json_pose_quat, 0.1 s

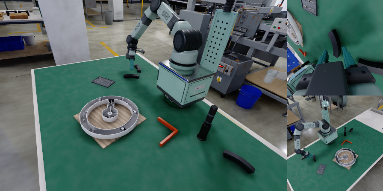R 123 -427 65, 28 52 -81, -38 -71 -59, 48. Camera 659 572 616, -45 -67 -58, -85 52 6
{"arm": {"position": [0.123, -0.427, 0.065], "rotation": [0.303, -0.921, 0.231, -0.076], "gripper": 0.048}}

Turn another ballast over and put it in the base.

{"arm": {"position": [0.126, -0.421, 0.067], "rotation": [0.235, -0.941, 0.236, -0.059]}}
